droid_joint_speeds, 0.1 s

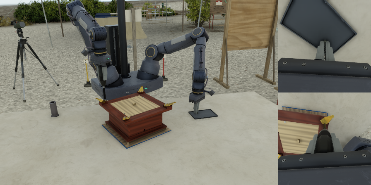R joints -4 -1 -7 112 -22 70 77, 346 -292 290, 0 0 -100, -95 -31 0, 31. L joints 27 57 30 94 -63 52 -123, 497 231 15, -2 -1 -100, 32 -95 0, 2. Torso joints 514. Base. Camera 1470 -656 659, -83 42 -37, 47 88 -3

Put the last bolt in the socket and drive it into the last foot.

[0.00, 0.00, 0.00, 0.00, 0.00, 0.00, 0.00, 0.81, 0.00, 0.00, 0.00, 0.00, 0.00, 0.00, 0.00, 0.98, 0.000, 0.000, 0.000, 0.00]
